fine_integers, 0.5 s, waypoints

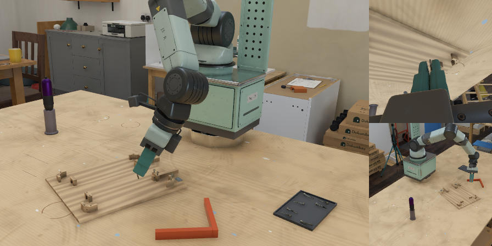R 504 93 104, 19 -41 -89, 92 40 1, 6. Camera 1094 613 485, -78 -53 -33, -57 82 2
50436,9299,10373,14968,22791,-3429,617

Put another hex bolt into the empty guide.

54778,2454,7681,12579,21249,-4604,17
